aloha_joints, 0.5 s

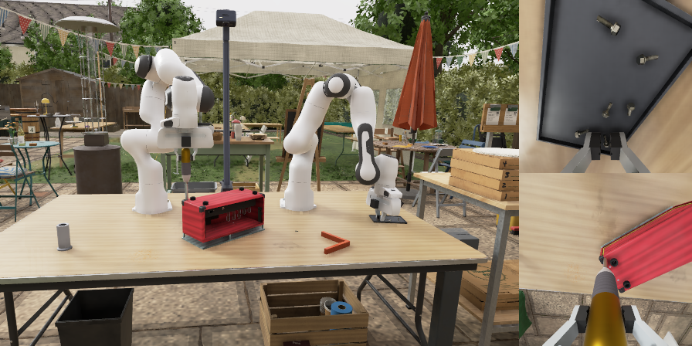R joints -7 -22 31 141 14 61 -171, 443 -171 1078, -3 0 -100, -11 99 0, 34. L joints -52 21 0 151 16 11 31, 296 683 778, 2 -7 -100, 99 17 1, 10. Camera 1767 -82 1281, -97 14 -19, 13 99 2
[-0.914, 0.364, 0.006, 2.643, 0.285, 0.189, 0.548, 0.12, -0.128, -0.392, 0.550, 2.453, 0.236, 1.068, -2.985, 0.42]

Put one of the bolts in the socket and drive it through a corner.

[-0.917, 0.370, 0.010, 2.642, 0.288, 0.183, 0.545, 0.24, -0.127, -0.392, 0.550, 2.470, 0.240, 1.048, -2.989, 0.30]
